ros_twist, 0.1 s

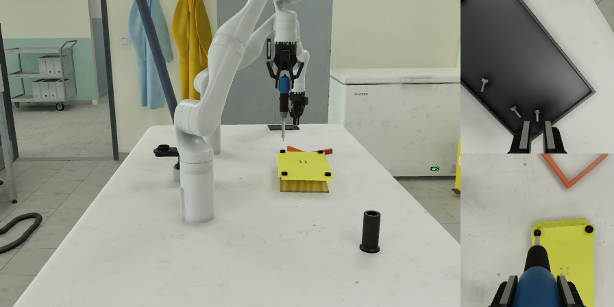R 344 131 1070, -1 0 -100, 99 -17 -1, 37. L 470 750 803, 0 0 -100, 60 80 0, 11. Camera 166 -1569 1303, -1 96 -28, 100 1 -1

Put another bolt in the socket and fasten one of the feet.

right_twist: {linear: {x: -0.002, y: 0.001, z: -0.076}, angular: {x: 0.00, y: 0.00, z: 0.00}}
right_gripper: {position: 0.000}
left_twist: {linear: {x: 0.000, y: 0.000, z: 0.000}, angular: {x: 0.00, y: 0.00, z: 0.00}}
left_gripper: {position: 0.011}
